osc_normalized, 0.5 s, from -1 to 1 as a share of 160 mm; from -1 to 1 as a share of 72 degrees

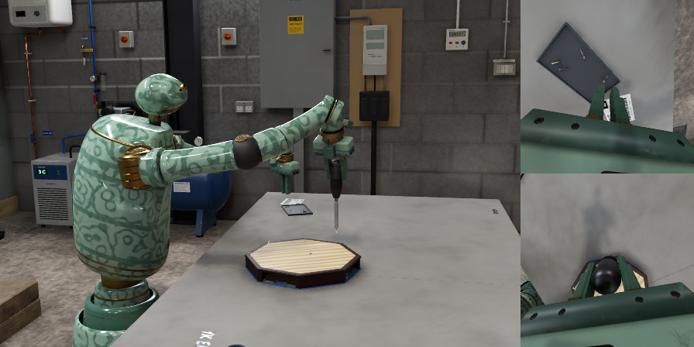R 694 -124 1006, 14 27 -95, 87 -49 -1, 36. L 579 450 833, 2 6 -100, -67 74 3, 11. Base. Camera 417 -1952 1373, 3 98 -19, 100 -3 -2

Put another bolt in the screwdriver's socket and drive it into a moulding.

[0.028, -0.115, -0.080, -0.016, 0.010, 0.000, 0.53, -0.026, -0.007, -0.128, -0.037, 0.025, -0.339, 0.81, 0.000, 0.000, 0.000]
